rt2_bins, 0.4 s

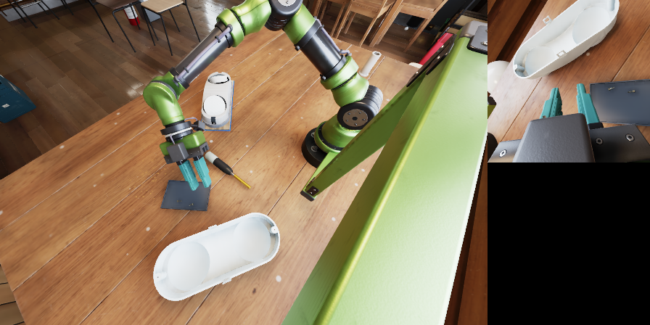R 205 406 134, -64 31 -70, 66 68 -30, 26. Camera 21 451 527, 30 -36 -88, -77 -64 0

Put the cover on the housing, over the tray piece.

0 118 138 88 176 109 159 184
